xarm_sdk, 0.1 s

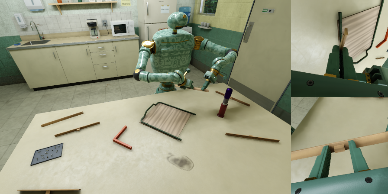R 473 -10 149, -29 71 -64, 84 51 19, 34. L 548 56 163, 24 -59 -77, 28 -71 64, 4. Base. Camera 1305 -548 692, -81 18 -55, 24 97 -3
right.set_servo_cartesian([473.5, -9.7, 149.5, 163.4, -48.1, 133.9])
right.set_gripper_position(260)
left.set_servo_cartesian([548.2, 56.3, 162.6, 140.2, -0.1, 21.8])
left.set_gripper_position(27)
base.move(0.0, 0.0, 0.0)

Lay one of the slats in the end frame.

right.set_servo_cartesian([473.4, -10.2, 149.3, 163.5, -48.1, 133.5])
right.set_gripper_position(220)
left.set_servo_cartesian([548.3, 56.5, 162.6, 140.1, 0.0, 21.8])
left.set_gripper_position(32)
base.move(-0.2, 0.3, 0.0)
